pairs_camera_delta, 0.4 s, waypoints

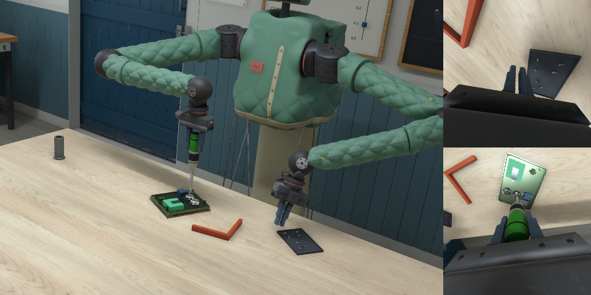R -94 -2 1915, -10 93 36, -86 -26 43, 36. L 191 245 1805, -33 94 6, 92 31 25, 8. Base. Camera 898, 9 -93 -35

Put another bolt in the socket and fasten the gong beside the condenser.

R: position x=-1 y=-2 z=-1 rotation rx=-0.1 ry=+0.0 rz=-0.1 grip=-11 | L: position x=+33 y=+25 z=-7 rotation rx=-11.5 ry=+14.7 rz=-12.4 grip=+1 | base forward=+0 left=+0 turn_left=+0.0
